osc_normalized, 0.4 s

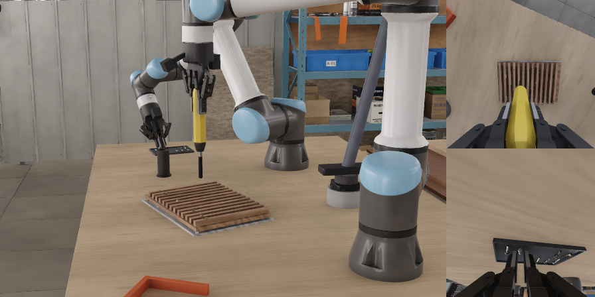R 469 -717 32, -24 56 -79, -92 -39 0, 10. L 406 52 297, 0 0 -100, 37 -93 0, 29. Camera 569 1569 539, -14 -96 -23, -99 15 0

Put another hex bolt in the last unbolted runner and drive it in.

[0.000, -0.001, -0.025, 0.000, 0.000, 0.000, 0.77, 0.000, 0.000, 0.000, 0.000, 0.000, 0.000, 0.55]
